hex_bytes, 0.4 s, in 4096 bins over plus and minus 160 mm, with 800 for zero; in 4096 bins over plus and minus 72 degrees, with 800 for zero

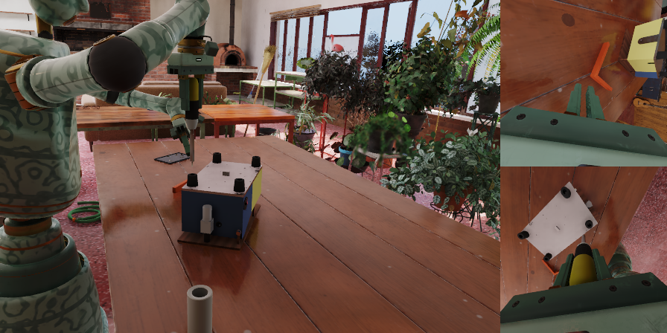R -137 129 926, 1 100 1, -59 1 -80, 33. L -220 376 1400, 34 71 -62, -9 -63 -77, 11. Base. Camera 459, 1 29 96, 100 -4 0

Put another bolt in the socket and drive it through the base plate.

84886687F7F88017FACC17185766209537A85B5E70800800800
